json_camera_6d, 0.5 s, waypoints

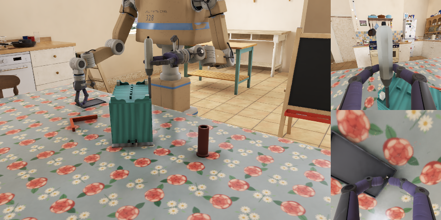R -468 -27 1546, 2 95 33, -23 32 -92, 10, tips 0 -13 130, 0 13 131. L -57 -179 1022, -78 25 -58, -63 -25 74, 23, tips 0 20 145, 0 -19 146. Base. Camera 494, -1 -94 -33
{"right": {"position": [-0.468, -0.027, 1.546], "rotation": [0.973, 0.061, -0.222, -0.230, 0.320, -0.919], "gripper": 0.010, "thumb": [0.000, -0.013, 0.130], "index": [0.000, 0.013, 0.131]}, "left": {"position": [-0.057, -0.179, 1.022], "rotation": [-0.037, -0.937, -0.348, -0.627, -0.249, 0.738], "gripper": 0.023, "thumb": [0.000, 0.020, 0.145], "index": [0.000, -0.019, 0.146]}, "base": [0.000, 0.000, 0.000]}

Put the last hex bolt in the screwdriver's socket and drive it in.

{"right": {"position": [-0.469, -0.024, 1.546], "rotation": [0.952, 0.089, -0.293, -0.306, 0.323, -0.896], "gripper": 0.010, "thumb": [0.000, -0.014, 0.131], "index": [0.000, 0.013, 0.131]}, "left": {"position": [-0.057, -0.174, 1.024], "rotation": [-0.046, -0.934, -0.355, -0.626, -0.250, 0.739], "gripper": 0.008, "thumb": [0.000, -0.006, 0.132], "index": [0.000, 0.018, 0.125]}, "base": [0.000, 0.000, 0.000]}
